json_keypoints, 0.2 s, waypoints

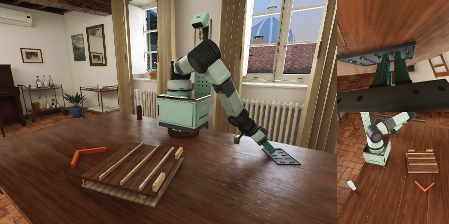R 11 481 24, -34 63 -69, -88 -48 0, 12. Camera 928 534 406, -80 -55 -24, -57 82 -1
{"arm": {"points": [52.5, 404.9, 106.9, 25.6, 488.7, 23.6, -2.9, 473.1, 23.5]}}

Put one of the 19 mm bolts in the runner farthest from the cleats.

{"arm": {"points": [52.5, 404.9, 104.7, 25.6, 488.6, 21.5, -3.0, 473.0, 21.4]}}
